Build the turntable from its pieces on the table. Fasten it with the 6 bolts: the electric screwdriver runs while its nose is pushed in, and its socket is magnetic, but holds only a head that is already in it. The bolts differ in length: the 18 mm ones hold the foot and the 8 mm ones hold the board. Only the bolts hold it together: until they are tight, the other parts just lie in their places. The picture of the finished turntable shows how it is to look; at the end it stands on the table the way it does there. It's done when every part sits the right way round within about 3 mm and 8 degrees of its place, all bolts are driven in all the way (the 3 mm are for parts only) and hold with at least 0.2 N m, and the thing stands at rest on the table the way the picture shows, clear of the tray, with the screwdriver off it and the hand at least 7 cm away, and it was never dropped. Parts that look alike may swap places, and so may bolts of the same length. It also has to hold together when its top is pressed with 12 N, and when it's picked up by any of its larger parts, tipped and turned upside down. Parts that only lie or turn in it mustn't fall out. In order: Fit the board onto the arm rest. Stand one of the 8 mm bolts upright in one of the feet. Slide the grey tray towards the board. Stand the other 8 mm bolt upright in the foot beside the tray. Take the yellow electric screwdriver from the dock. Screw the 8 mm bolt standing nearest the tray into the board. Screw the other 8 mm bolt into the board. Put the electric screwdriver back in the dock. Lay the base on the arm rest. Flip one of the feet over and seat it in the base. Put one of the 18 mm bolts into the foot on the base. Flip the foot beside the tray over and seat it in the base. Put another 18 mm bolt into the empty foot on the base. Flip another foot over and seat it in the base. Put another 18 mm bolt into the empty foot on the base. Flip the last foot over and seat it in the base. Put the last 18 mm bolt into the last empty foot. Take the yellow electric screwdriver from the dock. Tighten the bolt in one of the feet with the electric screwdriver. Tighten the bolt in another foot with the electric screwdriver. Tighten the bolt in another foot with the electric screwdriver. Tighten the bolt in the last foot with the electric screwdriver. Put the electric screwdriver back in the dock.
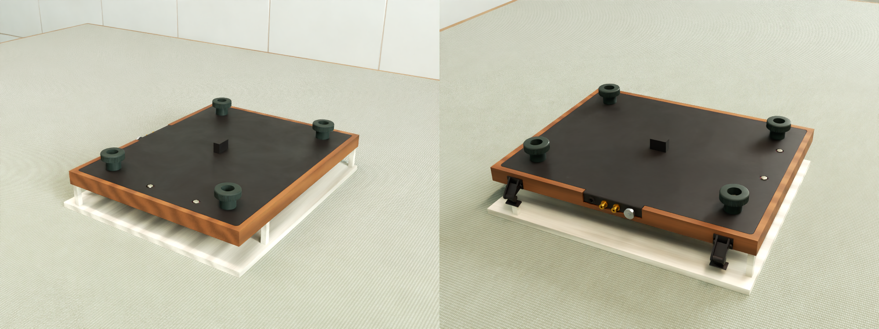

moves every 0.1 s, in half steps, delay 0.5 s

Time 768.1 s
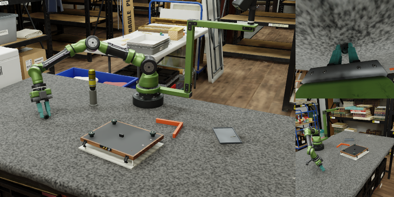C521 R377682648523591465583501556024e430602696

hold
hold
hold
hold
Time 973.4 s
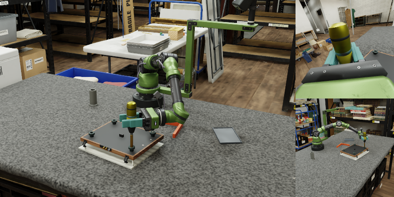C521 R477640548403499474474501597041e524606632

R500508502
hold
hold
hold
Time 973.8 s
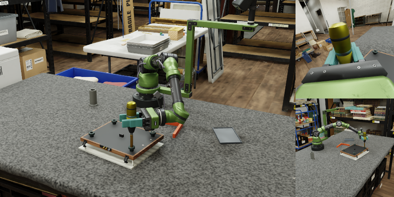C521 R477640549403500475475501597041e524606632

hold
hold
hold
hold
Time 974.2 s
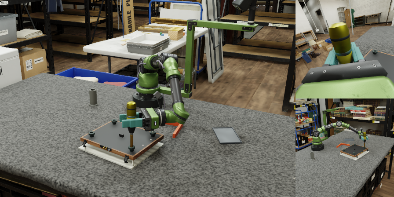C521 R477640549403500475475501597041e524606632

hold
hold
hold
hold
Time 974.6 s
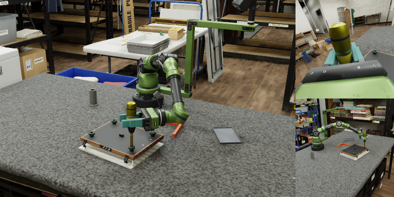C521 R477640549403500475475501597041e524606632

R500504502
R498498500
R498496500502498500500
R500496498502492500500
